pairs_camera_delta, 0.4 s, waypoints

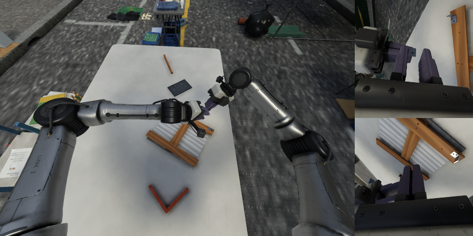R 149 -59 563, -52 54 66, 84 22 49, 2. L 113 -21 518, 78 -1 63, -53 53 66, 22. Base. Head 0 62. Camera 643, 0 -47 -88

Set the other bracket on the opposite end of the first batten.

R: position x=+0 y=+0 z=+0 grip=-2 | L: position x=+24 y=-1 z=+19 rotation rx=-0.3 ry=+0.3 rz=+0.0 | base forward=+0 left=+0 turn_left=+0.0 | head pan=-0.2 tilt=-0.1
